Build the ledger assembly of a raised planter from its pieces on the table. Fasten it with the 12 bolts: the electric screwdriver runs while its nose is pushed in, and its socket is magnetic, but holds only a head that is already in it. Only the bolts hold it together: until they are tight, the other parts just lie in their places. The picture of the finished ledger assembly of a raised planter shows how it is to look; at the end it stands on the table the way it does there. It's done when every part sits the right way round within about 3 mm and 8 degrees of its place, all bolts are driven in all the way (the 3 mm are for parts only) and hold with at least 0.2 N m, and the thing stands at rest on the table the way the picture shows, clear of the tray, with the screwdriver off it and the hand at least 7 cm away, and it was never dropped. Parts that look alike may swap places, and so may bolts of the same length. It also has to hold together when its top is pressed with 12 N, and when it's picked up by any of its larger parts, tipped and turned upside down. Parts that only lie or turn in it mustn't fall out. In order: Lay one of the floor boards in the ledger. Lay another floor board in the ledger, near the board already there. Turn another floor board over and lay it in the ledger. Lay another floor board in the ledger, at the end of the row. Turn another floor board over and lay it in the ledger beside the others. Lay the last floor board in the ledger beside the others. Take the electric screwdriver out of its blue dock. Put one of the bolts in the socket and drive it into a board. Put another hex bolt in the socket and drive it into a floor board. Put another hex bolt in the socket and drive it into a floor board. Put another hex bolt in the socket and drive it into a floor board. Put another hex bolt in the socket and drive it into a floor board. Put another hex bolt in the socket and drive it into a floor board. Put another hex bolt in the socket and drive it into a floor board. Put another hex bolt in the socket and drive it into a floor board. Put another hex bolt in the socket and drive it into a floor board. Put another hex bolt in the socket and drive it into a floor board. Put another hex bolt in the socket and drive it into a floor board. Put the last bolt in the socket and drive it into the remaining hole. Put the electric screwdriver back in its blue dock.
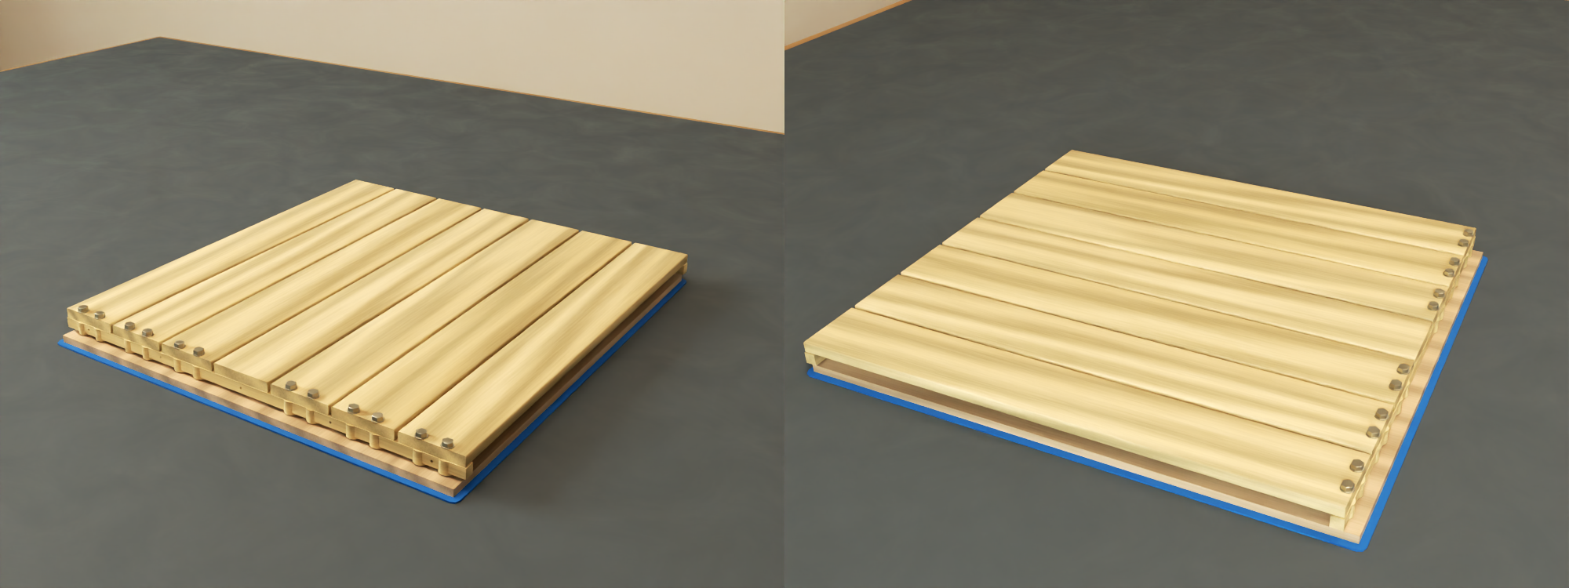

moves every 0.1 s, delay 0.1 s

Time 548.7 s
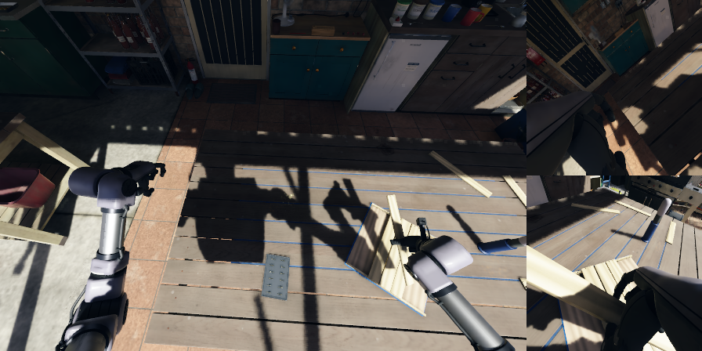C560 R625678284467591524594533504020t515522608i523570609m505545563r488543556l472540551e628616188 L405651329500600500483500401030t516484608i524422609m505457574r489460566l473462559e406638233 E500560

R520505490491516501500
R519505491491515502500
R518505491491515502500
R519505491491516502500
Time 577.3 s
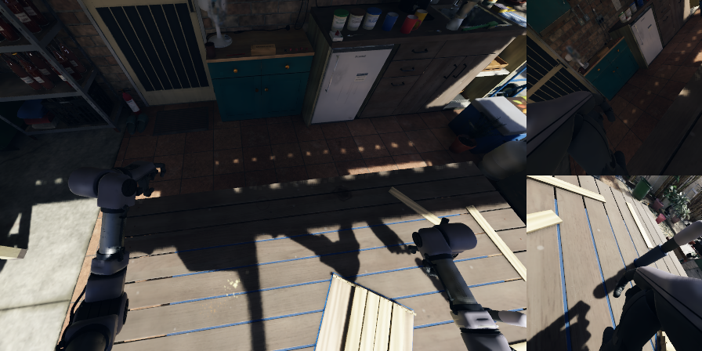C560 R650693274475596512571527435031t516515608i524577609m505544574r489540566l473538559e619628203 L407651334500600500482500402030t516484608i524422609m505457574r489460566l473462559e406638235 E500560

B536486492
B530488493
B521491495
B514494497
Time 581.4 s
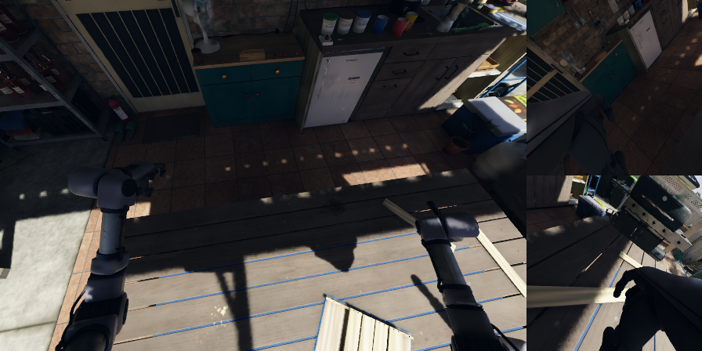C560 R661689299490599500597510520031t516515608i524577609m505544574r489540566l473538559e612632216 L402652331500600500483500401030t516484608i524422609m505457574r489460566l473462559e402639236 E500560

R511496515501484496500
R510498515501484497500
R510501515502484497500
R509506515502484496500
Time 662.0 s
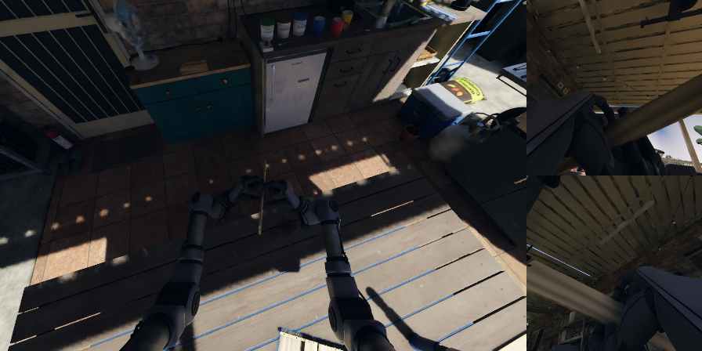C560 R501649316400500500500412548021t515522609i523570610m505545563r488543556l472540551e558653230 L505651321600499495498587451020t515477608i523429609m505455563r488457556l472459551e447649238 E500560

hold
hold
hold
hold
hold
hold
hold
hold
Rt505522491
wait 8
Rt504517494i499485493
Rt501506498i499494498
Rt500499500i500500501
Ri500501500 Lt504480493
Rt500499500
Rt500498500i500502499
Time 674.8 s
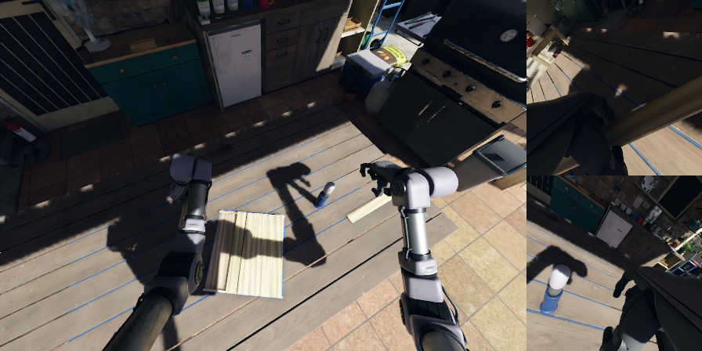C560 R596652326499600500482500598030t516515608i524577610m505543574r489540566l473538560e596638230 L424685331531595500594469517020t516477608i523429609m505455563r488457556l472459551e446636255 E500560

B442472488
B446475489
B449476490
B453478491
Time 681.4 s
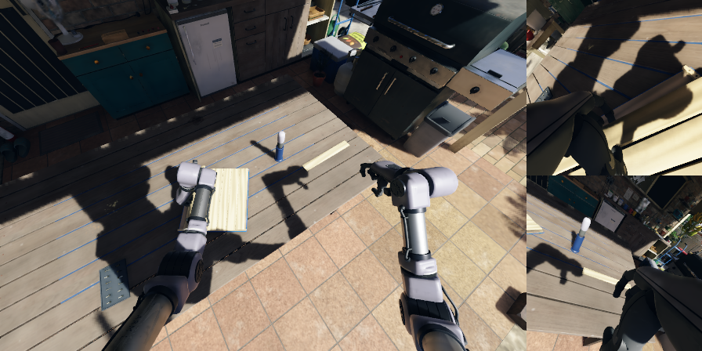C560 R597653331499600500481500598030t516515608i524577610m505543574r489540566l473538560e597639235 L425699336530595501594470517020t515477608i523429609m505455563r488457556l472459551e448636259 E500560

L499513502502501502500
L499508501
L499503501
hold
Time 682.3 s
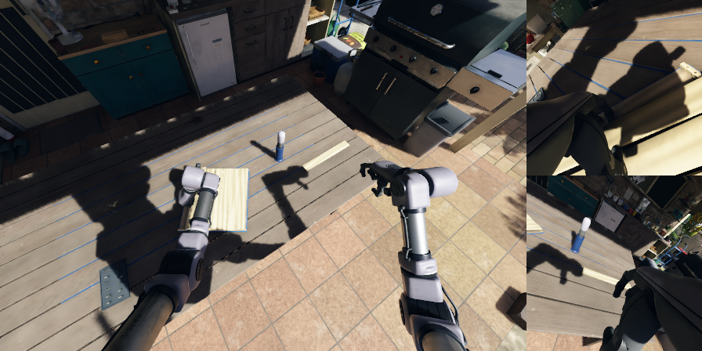C560 R597653331499600500481500598030t516515608i524577610m505543574r489540566l473538560e597639235 L424705337527596503595473515020t515477608i523429609m505455563r488457556l472459551e449636260 E500560

L499504499
L500503499
L500503500
L500503500
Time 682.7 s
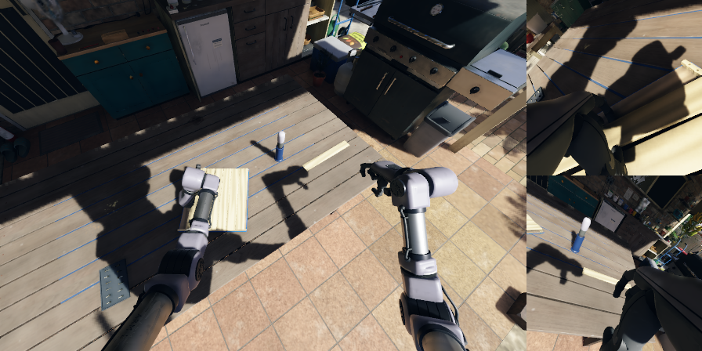C560 R597653331499600500481500598030t516515608i524577610m505543574r489540566l473538560e597639235 L424706337527596503595473515020t515477608i523429609m505455563r488457556l472459551e448636260 E500560

L500500500
hold
hold
hold
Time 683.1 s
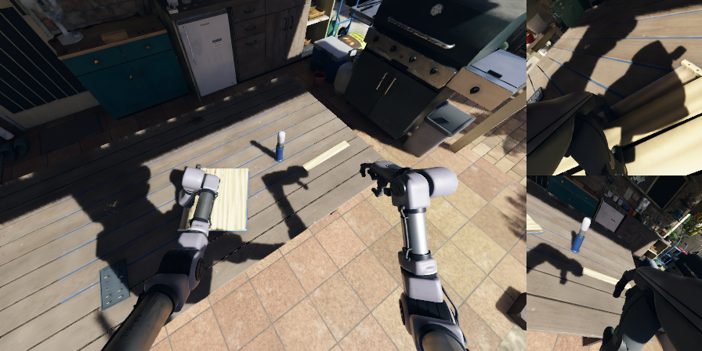C560 R597653331499600500481500598030t516515608i524577610m505543574r489540566l473538560e597639235 L424706337527596503595473515020t515477608i523429608m505455563r488457556l472459551e448635260 E500560

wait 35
L501499500500499500500
L502499501500497500500
L501499501
L500499501
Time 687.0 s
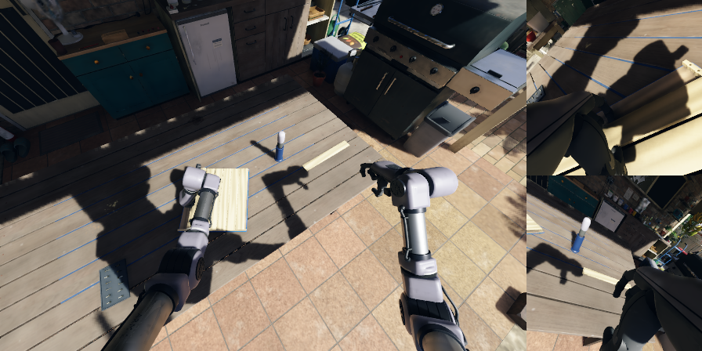C560 R597653331499600500481500598030t516515608i524577610m505543574r489540566l473538560e597639235 L425706337527596503595473517020t515477608i523429609m505455563r488457556l472459551e449635260 E500560

hold
hold
Lt505480493
hold
hold
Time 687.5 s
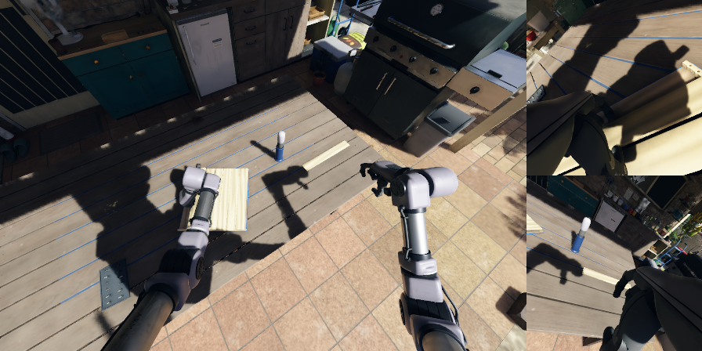C560 R597653331499600500481500598030t516515608i524577610m505543574r489540566l473538560e597639235 L424706337527596503595473517020t516477608i523429609m505455563r488457556l472459551e449635261 E500560

hold
Lt503480493
hold
hold
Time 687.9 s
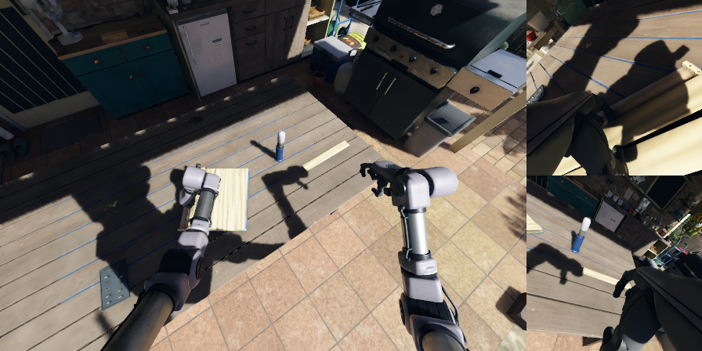C560 R597653331499600500481500598030t516515608i524577610m505543574r489540566l473538560e597639235 L424706337527596503595473517020t516477608i523429609m505455563r488457556l472459551e449635261 E500560

hold
hold
hold
hold
hold
hold
hold
hold
hold
hold
L500500500
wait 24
Lt503480493
hold
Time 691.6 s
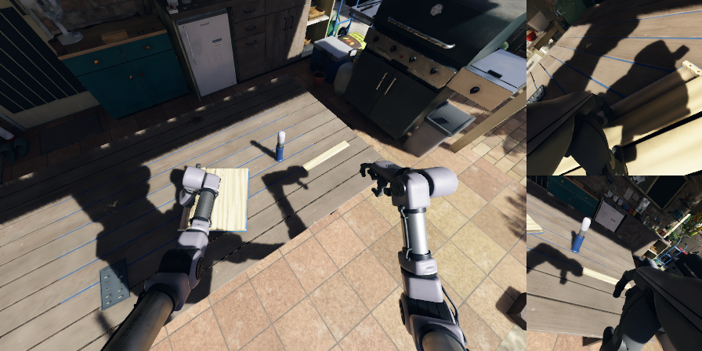C560 R597653331499600500481500598030t516515608i524577610m505543574r489540566l473538560e597639235 L424706337527596503595473517020t516477608i523429609m505455563r488457556l472459551e449635261 E500560

hold
hold
L500498500500501500500
hold
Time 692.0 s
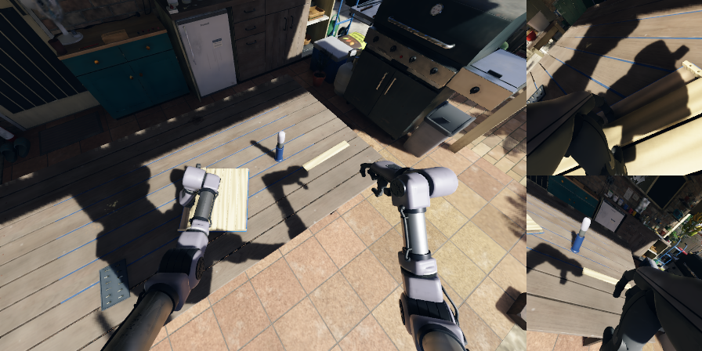C560 R597653331499600500481500598030t516515608i524577610m505543574r489540566l473538560e597639235 L424706337527596503595473517020t515477608i523429609m505455563r488457556l472459551e449635260 E500560

hold
hold
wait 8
L500502499
L500503499
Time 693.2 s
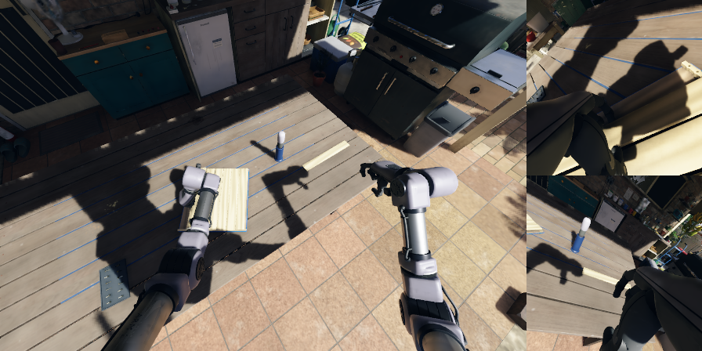C560 R597653331499600500481500598030t516515608i524577610m505543574r489540566l473538560e597639235 L424705337527596503595473516020t515477608i523429609m505455563r488457556l472459551e449635260 E500560

hold
Li498519493
hold
hold
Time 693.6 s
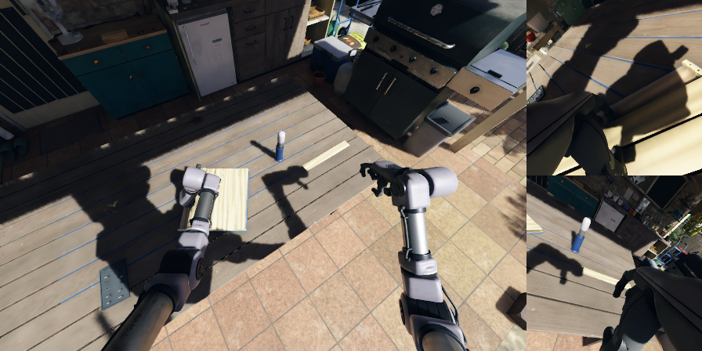C560 R597653331499600500481500598030t516515608i524577610m505543574r489540566l473538560e597639235 L424706337527596503595473516020t515477608i523429609m505455563r488457556l472459551e449635260 E500560

Li498519492
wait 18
Lt505480493
hold
hold
hold
Li498519491
hold
hold
hold
hold
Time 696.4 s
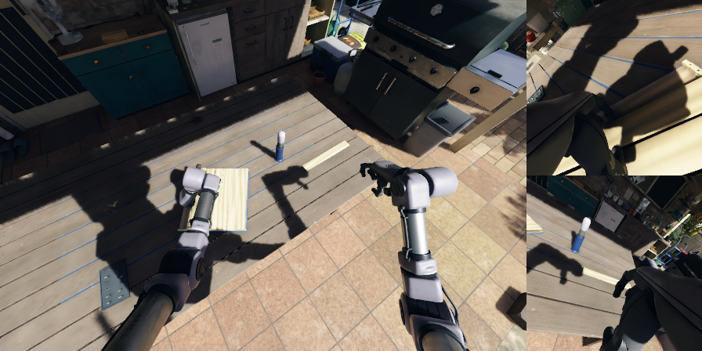C560 R597653331499600500481500598030t516515608i524577610m505543574r489540566l473538560e597639235 L424706337527596503595473516020t516477608i523429609m505455563r488457556l472459551e449635260 E500560

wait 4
L499499501500499500500
L499498501
L500499501500499500500
Lt503480493
hold
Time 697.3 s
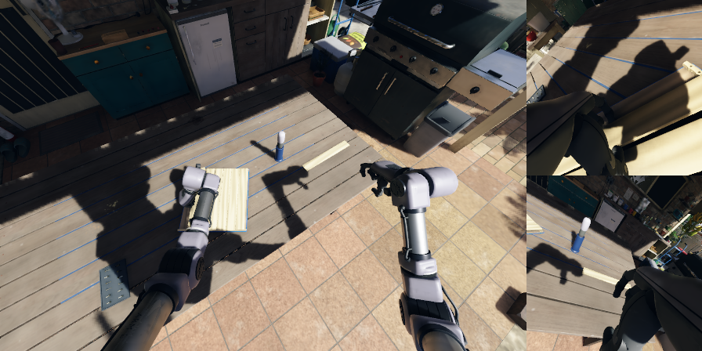C560 R597653331499600500481500598030t516515608i524577610m505543574r489540566l473538560e597639235 L424706337527596504595473518020t516477608i523429609m505455563r488457556l472459551e449635261 E500560

hold
hold
hold
hold
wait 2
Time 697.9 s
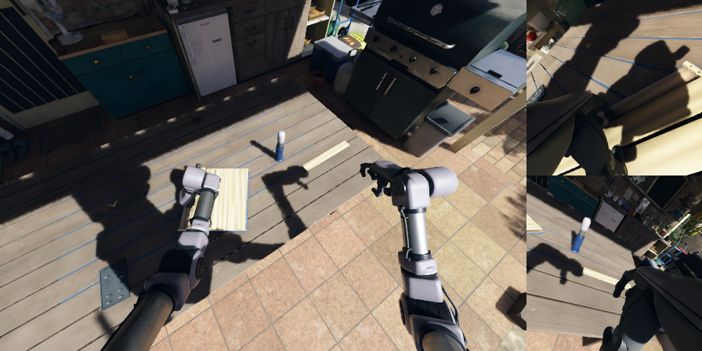C560 R597653331499600500481500598030t516515608i524577610m505543574r489540566l473538560e597639235 L424706337527596504595473518020t515477608i523429609m505455563r488457556l472459551e449635261 E500560

hold
hold
L499500500
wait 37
L500501500t504482494i499518493
Lt504486496i499514495
Lt503490497i499510497
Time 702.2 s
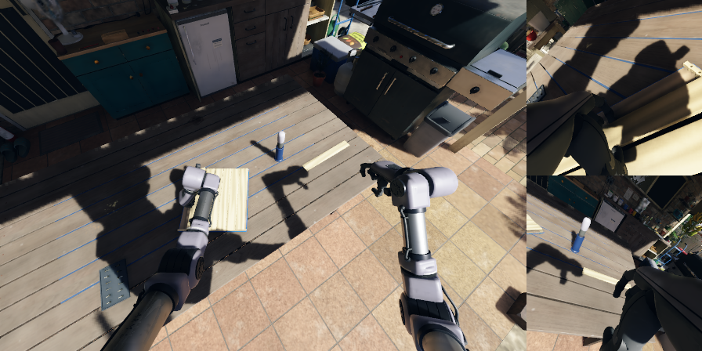C560 R597653331499600500481500598030t516515608i524577610m505543574r489540566l473538560e597639235 L424706337527596504595473518020t515477608i523429609m505455563r488457556l472459551e449635261 E500560

Lt501496499i500504499
Lt499500500i500501500
Li500500499
Lt500500499i500499500
Lt500501500
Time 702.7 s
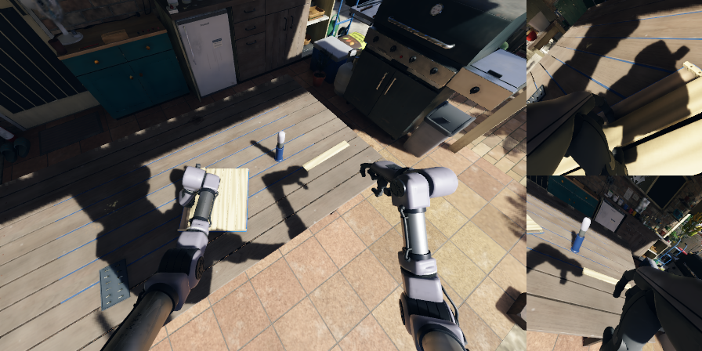C560 R597653331499600500481500598030t516515608i524577610m505543574r489540566l473538560e597639235 L424706337526596504595473518022t515479609i523428609m505455563r488457556l472459551e449635261 E500560

hold
Lt500504501i500497500
Lt500505500i500495500m500501505r500502504l500502504
Lt500505500m500502507r500501505l501503505
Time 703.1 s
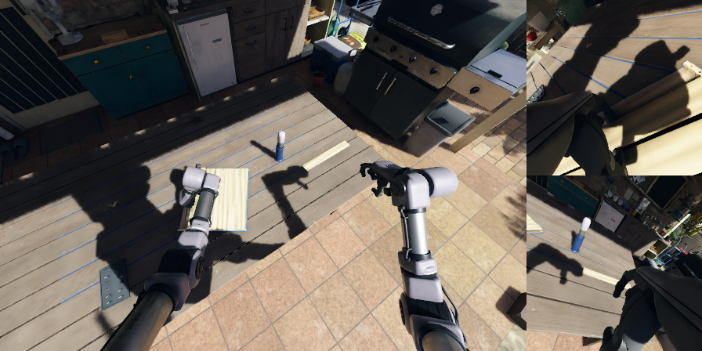C560 R597653331499600500481500598030t516515608i524577610m505543574r489540566l473538560e597639235 L424706337527596504595473518025t515481609i523427610m505455563r488457556l472459551e449635261 E500560

Lt500502500m500501509r500501505l501502506
Lm500500506r500501506l500501505
Lm500499504
Lr500501504l500500502
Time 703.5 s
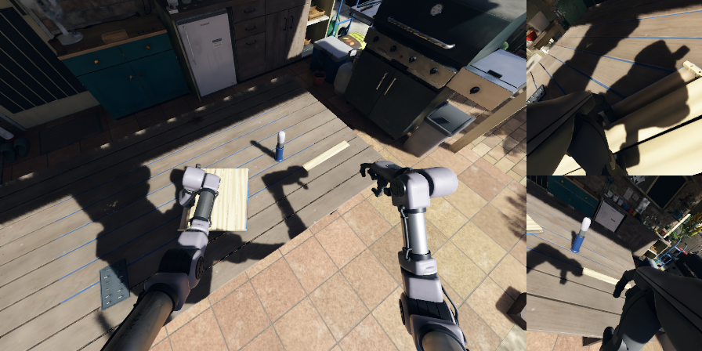C560 R597653331499600500481500598030t516515608i524577610m505543574r489540566l473538560e597639235 L424706337527596504595473518030t515485609i524422609m505457572r488458561l473462557e449635261 E500560

Lm500500502r500501502l500500501
Lm500500501
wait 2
L501497500
L501489500
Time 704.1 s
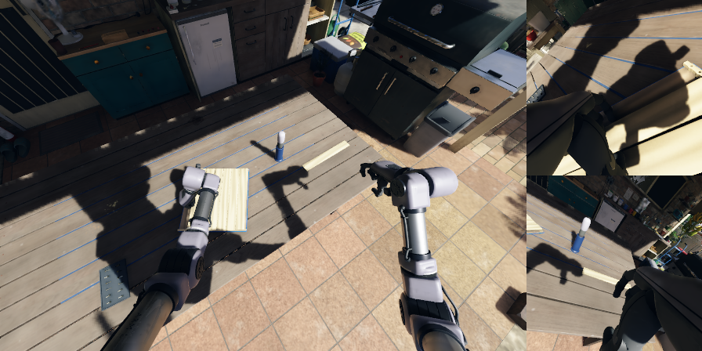C560 R597653331499600500481500598030t516515608i524577610m505543574r489540566l473538560e597639235 L424706337527596504595473518030t515485609i524422609m505456574r489460566l473462559e449635261 E500560

L500480500
L500474500
L500475500
L500485500
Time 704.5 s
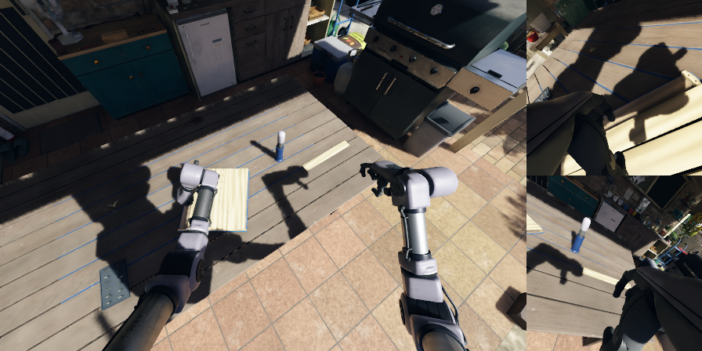C560 R597653331499600500481500598030t516515608i524577610m505543574r489540566l473538560e597639235 L424698337526596504595473518030t515485609i524422609m505456574r489460566l473462559e449636259 E500560

hold
hold
hold
hold
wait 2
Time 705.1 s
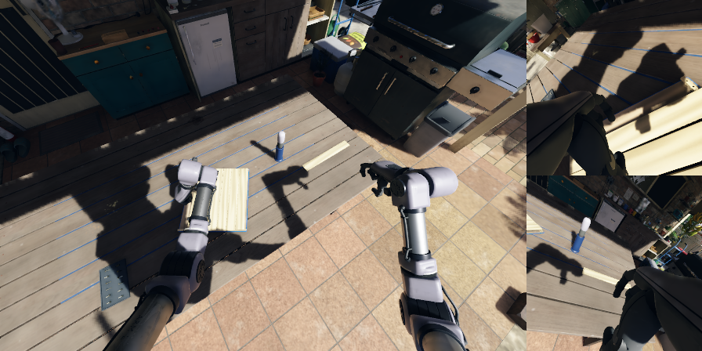C560 R597653331499600500481500598030t516515608i524577610m505543574r489540566l473538560e597639235 L424694337527596504595473518030t515485609i524422609m505456574r489460566l473462559e449636259 E500560

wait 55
B502501503
B510503513
B522507528
B534512544
B544516556
